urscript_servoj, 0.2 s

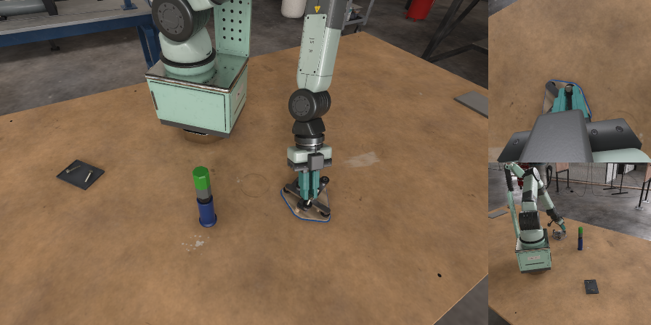R joints -87 53 -24 119 13 -10 34, 256 391 86, 44 23 -87, 46 -89 0, 13. Camera 656 319 605, -65 -16 -75, -27 96 3
servoj([-1.5169, 0.9206, -0.4228, 2.0795, 0.2269, -0.1768, 0.5992])
rq_move(219)

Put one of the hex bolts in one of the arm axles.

servoj([-1.5428, 0.9395, -0.4374, 2.0956, 0.2471, -0.2229, 0.6083])
rq_move(255)
